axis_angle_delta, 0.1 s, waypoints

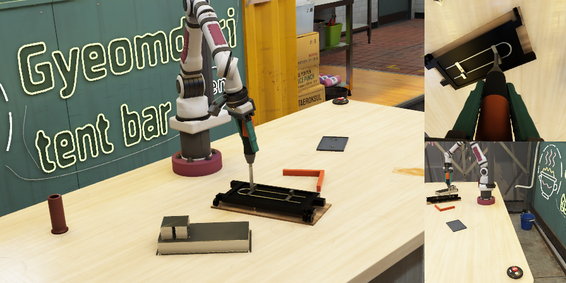R 351 -89 176, 5 24 -97, -97 23 0, 34. Camera 1545 -1274 748, -72 63 -31, 67 74 -7

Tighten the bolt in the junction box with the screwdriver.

position: 0.0 0.0 2.5; rotation: -0.65 0.26 -0.71 0.4; gripper: 2.4
